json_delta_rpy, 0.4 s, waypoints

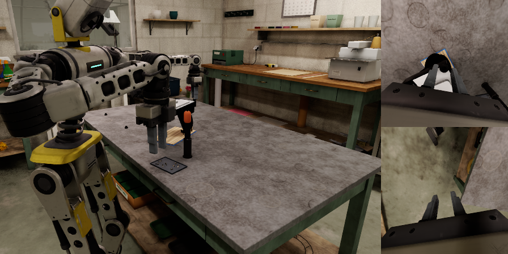R 399 -259 1051, -1 0 -100, 34 94 0, 30. L 361 676 980, 1 0 -100, 50 -87 1, 32. Base. Camera 591 -918 1336, -15 94 -32, 99 16 0

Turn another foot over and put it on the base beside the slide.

{"right": {"position": {"x": -0.1, "y": 0.1, "z": -0.3}}, "left": {"position": {"x": 0.6, "y": 0.6, "z": 57.3}, "rotation": {"roll": 0.1, "pitch": -0.4, "yaw": 0.0}, "grip": 0.30}}
